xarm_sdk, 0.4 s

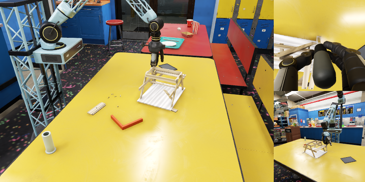R 756 78 154, 1 4 -100, 18 98 4, 23, tips 0 -21 175, 30 19 177, 0 25 178, -30 95 176. Base. Camera 825 -1326 729, -12 86 -49, 99 14 -1
arm.set_servo_cartesian([756.0, 78.1, 153.6, 177.5, -0.2, 169.4])
arm.set_gripper_position(129)
arm.move_thumb(0.0, -21.5, 175.3)
arm.move_index(30.3, 18.9, 177.3)
arm.move_middle(0.0, 25.0, 177.8)
arm.move_ring(-30.3, 94.6, 176.2)
base.move(0.0, 0.0, 0.0)

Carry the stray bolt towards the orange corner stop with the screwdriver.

arm.set_servo_cartesian([755.3, 85.9, 156.0, 177.3, -0.5, 205.6])
arm.set_gripper_position(48)
arm.move_thumb(0.0, 1.6, 165.3)
arm.move_index(30.3, -2.3, 167.7)
arm.move_middle(0.0, 7.0, 171.7)
base.move(0.0, 0.1, 0.0)
